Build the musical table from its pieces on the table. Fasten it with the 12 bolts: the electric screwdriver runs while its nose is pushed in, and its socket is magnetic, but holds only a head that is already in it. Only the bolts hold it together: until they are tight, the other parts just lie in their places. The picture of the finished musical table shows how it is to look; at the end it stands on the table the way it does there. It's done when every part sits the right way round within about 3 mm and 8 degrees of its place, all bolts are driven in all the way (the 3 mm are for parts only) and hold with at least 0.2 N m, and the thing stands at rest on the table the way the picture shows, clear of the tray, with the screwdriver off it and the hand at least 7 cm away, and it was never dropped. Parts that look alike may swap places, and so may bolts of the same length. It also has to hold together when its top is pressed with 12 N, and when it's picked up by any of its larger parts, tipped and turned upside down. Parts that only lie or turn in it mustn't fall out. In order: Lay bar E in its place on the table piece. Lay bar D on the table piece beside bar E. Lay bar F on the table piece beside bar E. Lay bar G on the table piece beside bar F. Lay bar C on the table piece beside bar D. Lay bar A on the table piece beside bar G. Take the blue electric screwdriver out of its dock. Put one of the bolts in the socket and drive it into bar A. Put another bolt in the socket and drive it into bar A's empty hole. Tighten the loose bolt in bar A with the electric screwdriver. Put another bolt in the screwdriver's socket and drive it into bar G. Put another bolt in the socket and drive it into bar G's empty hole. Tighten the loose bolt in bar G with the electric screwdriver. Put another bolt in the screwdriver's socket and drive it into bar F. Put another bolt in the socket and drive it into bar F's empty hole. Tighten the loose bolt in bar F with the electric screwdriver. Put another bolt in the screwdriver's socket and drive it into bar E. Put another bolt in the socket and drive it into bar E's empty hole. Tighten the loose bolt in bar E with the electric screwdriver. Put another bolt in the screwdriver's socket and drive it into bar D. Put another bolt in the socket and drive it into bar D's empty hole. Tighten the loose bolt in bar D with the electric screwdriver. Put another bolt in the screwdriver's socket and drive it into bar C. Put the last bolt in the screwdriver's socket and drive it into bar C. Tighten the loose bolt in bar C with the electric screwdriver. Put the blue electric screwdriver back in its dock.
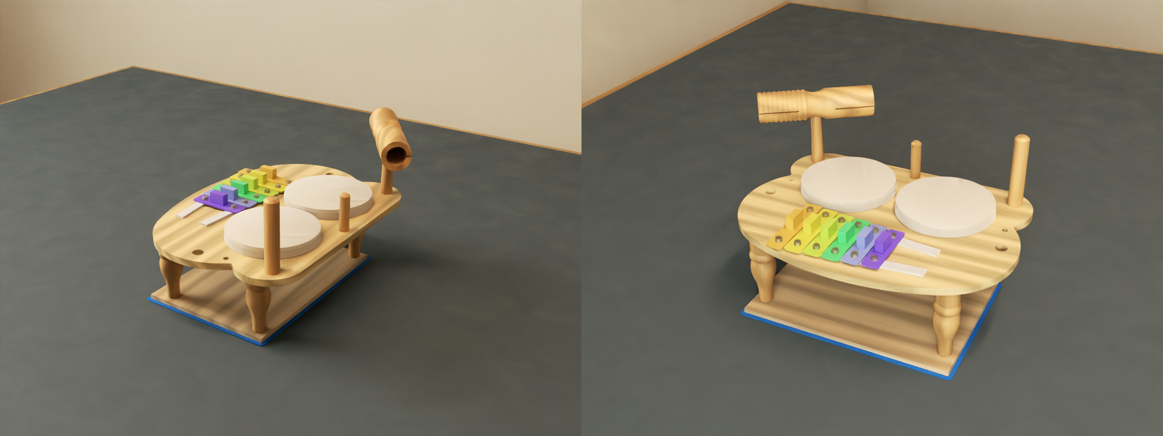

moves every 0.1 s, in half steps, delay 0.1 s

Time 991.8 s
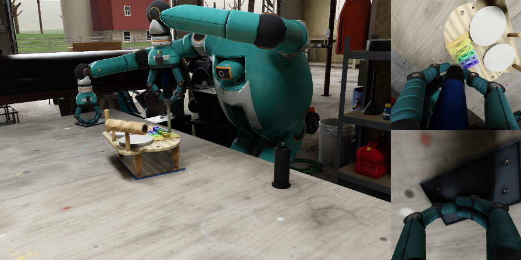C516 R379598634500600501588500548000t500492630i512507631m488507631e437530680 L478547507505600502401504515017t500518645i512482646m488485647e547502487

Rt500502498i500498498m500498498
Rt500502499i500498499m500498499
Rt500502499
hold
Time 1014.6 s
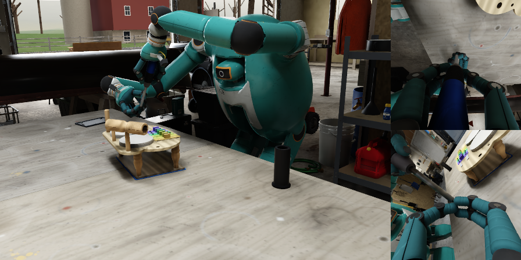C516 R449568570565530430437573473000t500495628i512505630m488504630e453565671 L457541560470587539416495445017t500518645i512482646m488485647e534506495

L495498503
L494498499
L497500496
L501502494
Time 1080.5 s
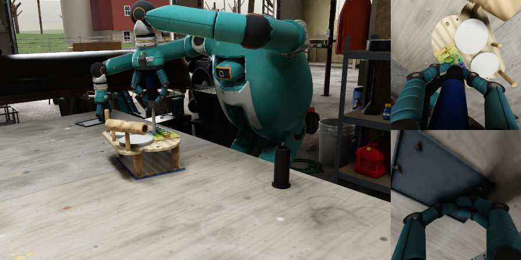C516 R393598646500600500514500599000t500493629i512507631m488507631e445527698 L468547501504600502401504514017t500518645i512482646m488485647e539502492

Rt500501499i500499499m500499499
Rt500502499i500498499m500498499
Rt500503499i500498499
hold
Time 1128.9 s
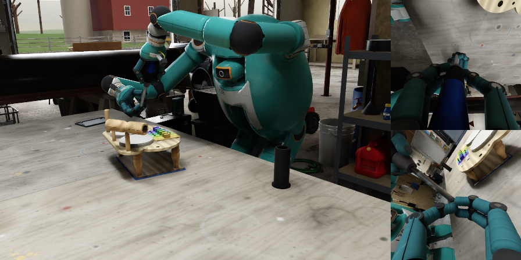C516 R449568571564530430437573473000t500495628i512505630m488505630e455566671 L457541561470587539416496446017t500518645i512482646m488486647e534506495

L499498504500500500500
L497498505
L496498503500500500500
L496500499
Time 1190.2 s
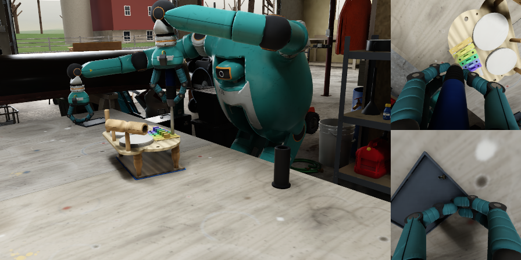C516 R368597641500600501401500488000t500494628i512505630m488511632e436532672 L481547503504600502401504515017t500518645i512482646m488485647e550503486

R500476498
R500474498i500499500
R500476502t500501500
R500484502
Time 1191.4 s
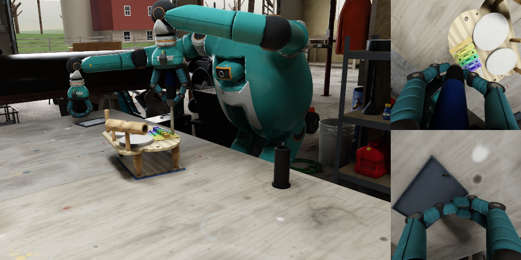C516 R368592640500600501401500488000t500494628i512504630m488507630e435529673 L481547503504600502401503515017t500518645i512482646m488485647e550503486

Rm500499499
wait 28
R500502500
R498506500
R498514500
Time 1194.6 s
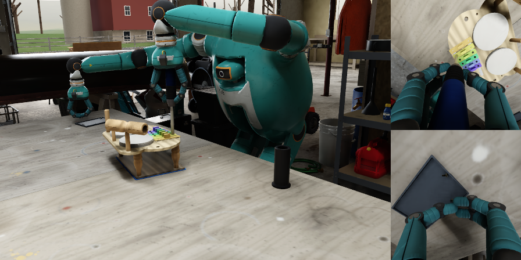C516 R368592640500600501401500488000t500494628i512504630m488507629e435530673 L481547503504600502401503515017t500518645i512482646m488485647e550503486

R500518500
R502522502
R502520502
R502514500
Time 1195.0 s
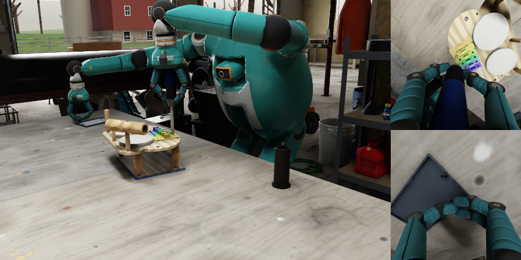C516 R368596641500600501401500488000t500494628i512504630m488507629e436531673 L481547503504600502401503515017t500518645i512482646m488485647e550503486

R502508500
Rt500499500i500501500m500501501
Rt500495501i500505501m500504502
Rt500493501i500507501m500505502
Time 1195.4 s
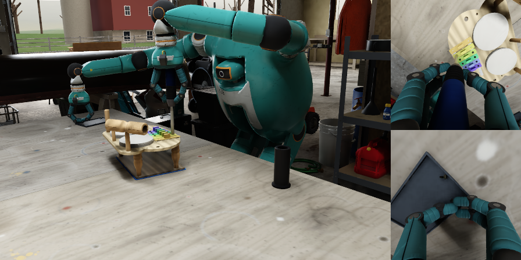C516 R369597641500600501401500488000t500494628i512504630m488506629e436532673 L481547503504600502401503515017t500518645i512482646m488485647e550503486

Ri500507501m500505502
Ri500504500m500505502
Rm500505502
Rm500505502
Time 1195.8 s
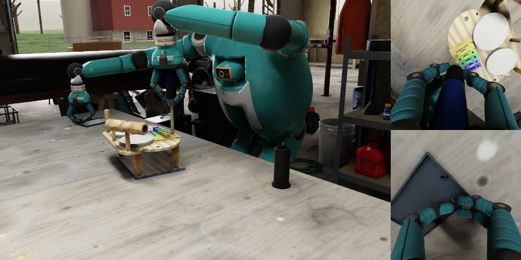C516 R369597641500600501401500488006t500487629i512511631m488510630e436532673 L481547503504600502401503515017t500518645i512482646m488486647e550503486

Rm500505502
hold
hold
Rm500504503
hold
hold
Rm500503503
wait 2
Rm500503503
hold
R500500500
R500494500m500503503
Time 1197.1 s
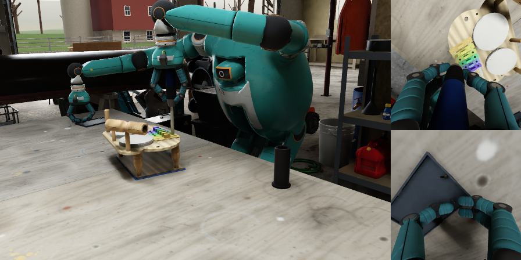C516 R369597641500600501401500488007t500487629i512511631m488512631e436532673 L481547503504600502401503515017t500518645i512482646m488486647e551503486

R499486506m500503503
R498476513498500500500m500501502
R496470521m500498499
R495468527m500497497
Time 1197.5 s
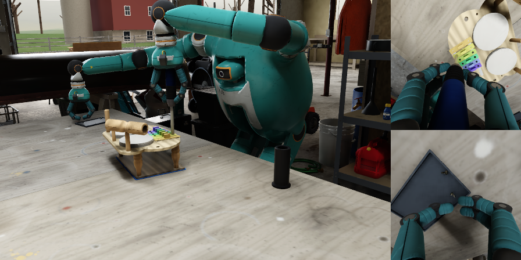C516 R368592643499600500401499488008t500487629i512511631m488514633e436529676 L481547503504600502401503515017t500518645i512482646m488486647e551503486

R495476525
R497486517
R500494508
hold
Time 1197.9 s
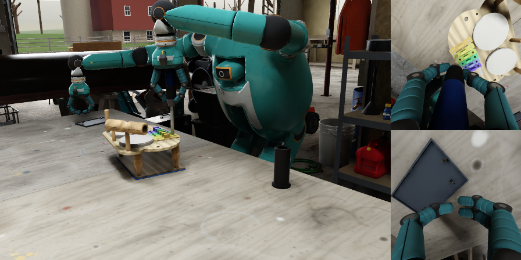C516 R368589647499600500401499488007t500487629i512511631m488512630e436527678 L481547503504600502401503514017t500518645i512482646m488485647e551503486

hold
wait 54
R499502496500506500500t500501500i500499500m500499500
R500508488500518500500t500503499i500498499m500498499
R501514475500534500500
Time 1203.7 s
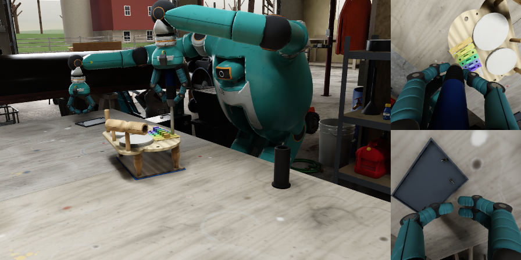C516 R368590646500600500400500495006t500488629i512511630m488511630e436528677 L481547503504600502401503515017t500518645i512482646m488485647e550503486

R500518461500550500500i500498499m500498499
R501522455500556500500
R500524461500550500500i500498500
R499522474500534500500t500501500m500499500
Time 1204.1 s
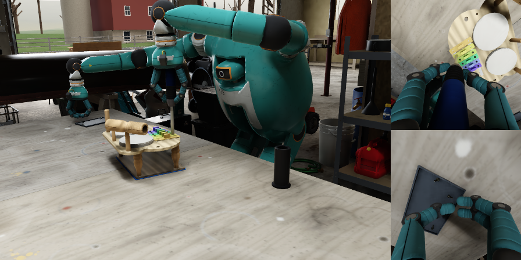C516 R368593638500600500404500528002t500490628i512509630m488509630e435531670 L481547503504600502401503515017t500518645i512482646m488485647e550503486

R500516488500516500500m500499500
R500510498i500499500m500498500
R502506502t500501500
R507504503i500499500
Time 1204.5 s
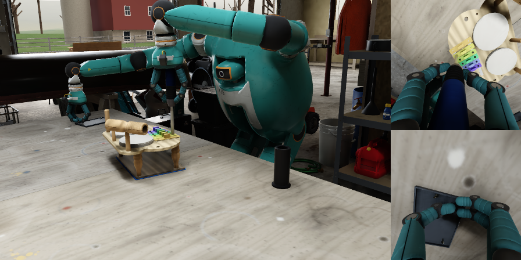C516 R368597636500600500408500539000t500491628i512508630m488508629e435532669 L481547503504600502401503515017t500518645i512482646m488485647e550503486

R511504502t500502499i500499500m500499500
R515504503i500499500m500499500
R517502505i500499500
R520502506t500501500i500499500m500499500
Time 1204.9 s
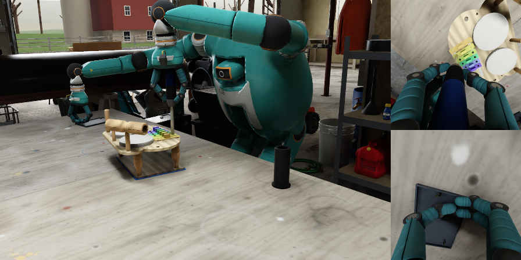C516 R370597636499600500408499539000t500492628i512507629m488507629e436533673 L481547503504600502401503515017t500518645i512482646m488485647e550503486

R520500506
R518496507i500499500m500499500
R511490504t500501500
R507482507i500499500m500499500
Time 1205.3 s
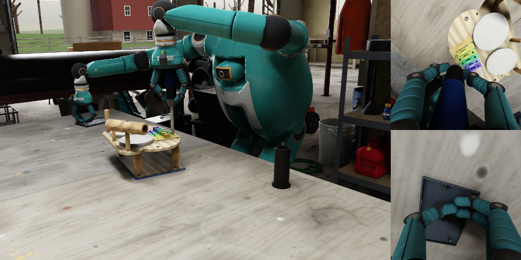C516 R374597638499600500408499539000t500493628i512506629m488506629e437532678 L481547503504600502401503515017t500518645i512482646m488485647e550503486

R507476517e506494519
R514474528i500499500
R521476535t500501500m500499500
R523478536
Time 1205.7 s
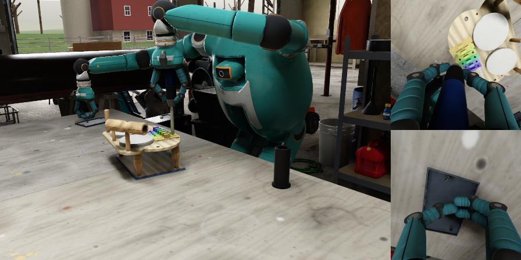C516 R377592642499600500408499539000t500494628i512505630m488505629e440530685 L481547503504600502401503515017t500518645i512482646m488485647e551503486

R518482529
R510488518i500499500
R504496509t500501500m500499500
hold
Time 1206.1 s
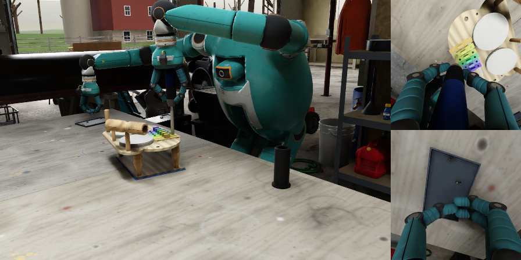C516 R380588647499600500408499539000t500494628i512505630m488505630e442527691 L481547503504600502401503515017t500518645i512482646m488485647e551503486

hold
hold
Ri500499499
hold
hold
Ri500499500
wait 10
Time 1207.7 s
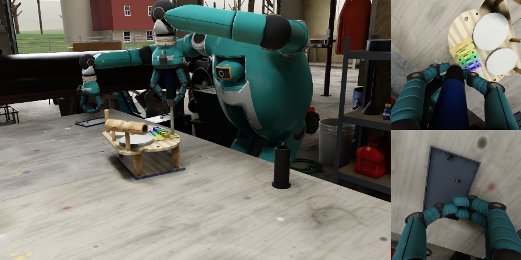C516 R380588648499600500408500539000t500494628i512505630m488505630e441527691 L481547503504600502401503515017t500518645i512482646m488485647e551503486

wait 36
R500500500502504500500
R498498500500516500500
R498496500500536500500
R500494502500562500500
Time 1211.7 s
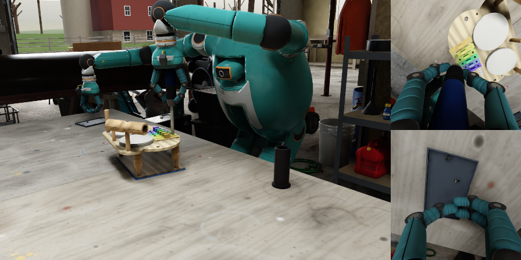C516 R380588648500600500417499556000t500494628i512505630m488505630e441527690 L481547503504600502401503515017t500518645i512482646m488485647e551503486

R500490500500584500500
R500490502500594500500
R499494504500598500500
R497498507500600500500
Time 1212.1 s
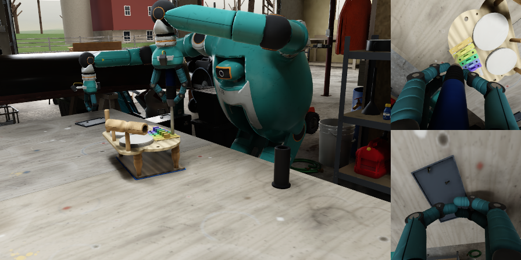C516 R380586648499600500465500594000t500494628i512505630m488505630e441527691 L481547503504600502401503515017t500518645i512482646m488485647e551503486

R498500509500600500500e502512500
R498502511500600500500t500499500i500501500m500501500
R500502512500600500500t500497501i500503501m500503501
R500500512500598500500t500496501i500505501m500504501
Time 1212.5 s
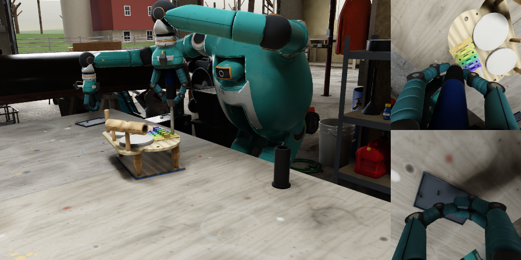C516 R380586650499600500539500592000t500493629i512505630m488506630e442529691 L481547503504600502401503515017t500518645i512482646m488485647e551503486

R498498513500598500500t500496501m500504501
R496498511500600500500i500503500m500503500
R496500511500600500500
R498502509500600500500e502512500
